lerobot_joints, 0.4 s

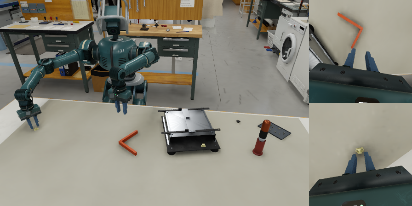R joints 90 34 -101 45 -82 82 -43, 612 -355 24, -1 0 -100, 80 -60 0, 23. L joints 111 17 -117 46 -62 90 7, 614 196 181, 0 1 -100, -30 -95 -1, 30. Torso joints 264. Base. Camera 1525 526 822, -84 -14 -53, -16 99 -2
{"right_j1.pos": 89.6, "right_j2.pos": 34.2, "right_j3.pos": -101.3, "right_j4.pos": 44.8, "right_j5.pos": -82.0, "right_j6.pos": 81.9, "right_j7.pos": -42.9, "right_grip.pos": 21, "left_j1.pos": 111.1, "left_j2.pos": 17.2, "left_j3.pos": -116.7, "left_j4.pos": 46.5, "left_j5.pos": -62.1, "left_j6.pos": 90.4, "left_j7.pos": 7.1, "left_grip.pos": 27, "t1.pos": 263.7, "forward.pos": 0.0, "left.pos": 0.0, "turn_left.pos": 0.0}

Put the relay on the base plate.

{"right_j1.pos": 88.9, "right_j2.pos": 34.1, "right_j3.pos": -101.3, "right_j4.pos": 44.8, "right_j5.pos": -82.1, "right_j6.pos": 81.1, "right_j7.pos": -42.8, "right_grip.pos": 21, "left_j1.pos": 111.1, "left_j2.pos": 17.2, "left_j3.pos": -116.7, "left_j4.pos": 46.5, "left_j5.pos": -62.1, "left_j6.pos": 90.4, "left_j7.pos": 7.1, "left_grip.pos": 27, "t1.pos": 263.7, "forward.pos": 0.0, "left.pos": 0.0, "turn_left.pos": 0.0}
